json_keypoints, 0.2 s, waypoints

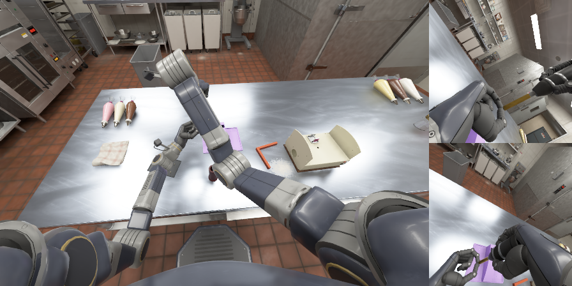R 572 37 310, 6 -1 -100, 96 -29 7, 27, tips 14 27 124, 23 68 125, 6 69 125, -10 43 56, -22 42 51. L 577 30 181, 20 -95 23, -98 -20 1, 0, tips 18 -38 106, 19 -51 108, 7 -45 65, -10 -42 57, -21 -41 52. Base. Camera 108 -4 675, 59 -4 -80, -7 -100 0
{"right": {"points": [564.0, 39.1, 429.3, 549.4, 44.2, 308.0, 594.1, 30.7, 311.1], "thumb": [13.6, 26.7, 123.8], "index": [23.3, 67.9, 124.9], "middle": [6.0, 69.0, 125.0], "ring": [-10.1, 43.0, 55.8], "little": [-21.8, 41.9, 51.1]}, "left": {"points": [553.1, 143.8, 152.7, 567.2, 27.6, 180.9, 586.8, 31.6, 180.7], "thumb": [17.7, -38.4, 106.0], "index": [19.2, -50.8, 108.2], "middle": [6.7, -44.6, 64.7], "ring": [-9.9, -42.1, 57.2], "little": [-21.5, -41.0, 52.1]}, "base": [0.0, 0.0, 0.000]}

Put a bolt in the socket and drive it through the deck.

{"right": {"points": [563.8, 39.1, 429.4, 556.4, 41.8, 308.6, 586.9, 32.6, 310.7], "thumb": [17.6, 57.6, 111.9], "index": [21.2, 52.7, 119.9], "middle": [6.2, 54.8, 119.6], "ring": [-10.6, 42.6, 56.3], "little": [-21.4, 42.0, 51.4]}, "left": {"points": [554.0, 143.4, 155.5, 568.0, 27.2, 183.8, 587.7, 31.3, 183.6], "thumb": [18.1, -42.5, 103.2], "index": [20.0, -47.7, 106.2], "middle": [6.7, -44.7, 64.7], "ring": [-10.1, -41.9, 57.1], "little": [-20.8, -40.8, 52.4]}}
